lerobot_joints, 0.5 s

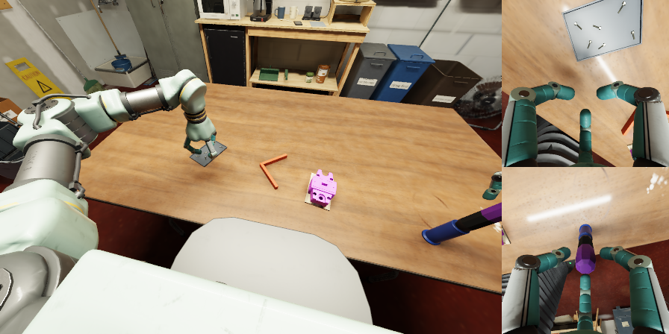R joints 135 81 -123 102 -125 125 -69, 381 -507 217, 0 0 -100, -70 -72 0, 52, tips 0 -34 147, 29 17 147, -29 17 147. L joints 86 50 -85 104 -129 112 8, 489 270 105, 0 0 -100, 99 -16 0, 36, tips 0 26 133, 22 -13 133, -23 -13 133. Torso joints 286. Base. Camera 99 15 556, 61 14 -78, 22 -98 0
{"right_j1.pos": 135.4, "right_j2.pos": 80.7, "right_j3.pos": -122.6, "right_j4.pos": 102.2, "right_j5.pos": -125.0, "right_j6.pos": 125.1, "right_j7.pos": -69.4, "right_grip.pos": 36, "right_thumb_x.pos": 0.0, "right_thumb_y.pos": -34.1, "right_thumb_z.pos": 146.8, "right_index_x.pos": 29.2, "right_index_y.pos": 16.9, "right_index_z.pos": 146.8, "right_middle_x.pos": -29.3, "right_middle_y.pos": 16.9, "right_middle_z.pos": 146.6, "left_j1.pos": 85.5, "left_j2.pos": 50.0, "left_j3.pos": -85.0, "left_j4.pos": 103.9, "left_j5.pos": -129.1, "left_j6.pos": 112.4, "left_j7.pos": 7.8, "left_grip.pos": 25, "left_thumb_x.pos": 0.0, "left_thumb_y.pos": 26.4, "left_thumb_z.pos": 132.8, "left_index_x.pos": 22.4, "left_index_y.pos": -12.8, "left_index_z.pos": 132.8, "left_middle_x.pos": -22.7, "left_middle_y.pos": -12.9, "left_middle_z.pos": 132.5, "t1.pos": 286.3, "forward.pos": 0.0, "left.pos": 0.0, "turn_left.pos": 0.0}

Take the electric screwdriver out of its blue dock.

{"right_j1.pos": 125.3, "right_j2.pos": 82.8, "right_j3.pos": -122.6, "right_j4.pos": 104.6, "right_j5.pos": -121.7, "right_j6.pos": 111.2, "right_j7.pos": -61.4, "right_grip.pos": 37, "right_thumb_x.pos": 0.0, "right_thumb_y.pos": -34.0, "right_thumb_z.pos": 146.2, "right_index_x.pos": 30.3, "right_index_y.pos": 17.5, "right_index_z.pos": 146.9, "right_middle_x.pos": -29.7, "right_middle_y.pos": 17.0, "right_middle_z.pos": 146.7, "left_j1.pos": 85.5, "left_j2.pos": 50.0, "left_j3.pos": -85.0, "left_j4.pos": 103.9, "left_j5.pos": -129.1, "left_j6.pos": 112.4, "left_j7.pos": 7.8, "left_grip.pos": 25, "left_thumb_x.pos": 0.0, "left_thumb_y.pos": 26.4, "left_thumb_z.pos": 132.8, "left_index_x.pos": 22.6, "left_index_y.pos": -12.7, "left_index_z.pos": 132.7, "left_middle_x.pos": -22.8, "left_middle_y.pos": -12.9, "left_middle_z.pos": 132.5, "t1.pos": 286.3, "forward.pos": 0.0, "left.pos": -0.1, "turn_left.pos": 0.0}
